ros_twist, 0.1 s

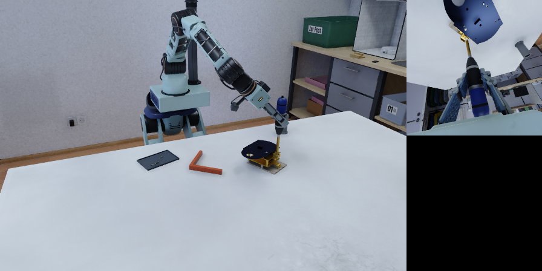R 656 218 205, 5 71 -70, -100 8 1, 34. Base. Camera 1581 -430 663, -85 32 -43, 35 93 -1

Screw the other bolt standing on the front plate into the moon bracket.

twist: {linear: {x: 0.000, y: 0.000, z: 0.000}, angular: {x: 0.00, y: 0.00, z: 0.00}}
gripper: {position: 0.021}
cmd_vel: {linear: {x: 0.000, y: 0.000}, angular: {z: 0.00}}
